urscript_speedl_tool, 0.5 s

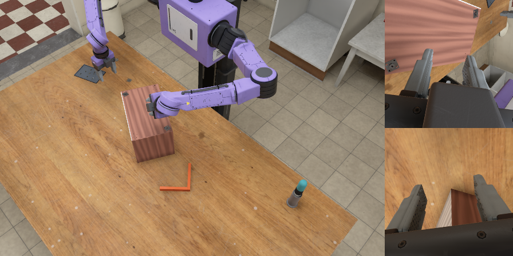R -407 1156 1156, 0 100 -1, 70 1 71, 66. L -166 1047 866, -41 73 54, -20 -65 73, 44. Base. Camera 2122, 0 81 59, 100 0 0

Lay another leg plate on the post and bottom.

speedl(in_tool([0.073, 0.169, 0.127, 0.00, 0.00, -0.33]), a=5) # right
rq_move(76) # right
speedl(in_tool([0.000, 0.000, 0.000, 0.00, 0.00, 0.00]), a=5) # left
rq_move(136) # left
set_base([0.000, 0.000, 0.000])
